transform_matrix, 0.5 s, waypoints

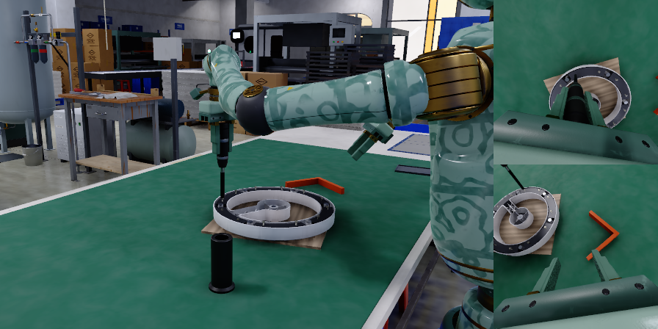R 489 -132 136, 45 45 -77, 71 -71 0, 60. L 624 257 181, 0 0 -100, 0 -100 0, 29. Base. Camera -213 941 417, 71 -66 -25, -67 -74 1
right matrix: 0.546 0.705 0.452 0.489 0.540 -0.709 0.454 -0.132 0.641 -0.003 -0.768 0.136; gripper: 0.060
left matrix: 1.000 -0.001 -0.002 0.624 -0.001 -1.000 0.001 0.257 -0.002 -0.001 -1.000 0.181; gripper: 0.029
base: 0.000 0.000 0.000

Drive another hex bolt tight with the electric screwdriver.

right matrix: 0.546 0.705 0.453 0.488 0.540 -0.709 0.453 -0.132 0.641 -0.002 -0.768 0.136
left matrix: 1.000 -0.001 -0.001 0.624 -0.001 -1.000 0.000 0.257 -0.001 0.000 -1.000 0.179; gripper: 0.019
